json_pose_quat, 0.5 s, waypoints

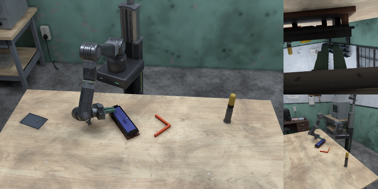R 435 188 67, -80 51 -30, -54 -84 0, 8. Base. Camera 1584 1017 1344, -68 -37 -64, -46 89 -2
{"arm": {"position": [0.435, 0.188, 0.067], "rotation": [0.166, -0.772, 0.227, 0.570], "gripper": 0.008}, "base": [0.000, 0.000, 0.000]}

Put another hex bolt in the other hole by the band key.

{"arm": {"position": [0.435, 0.188, 0.057], "gripper": 0.000}}
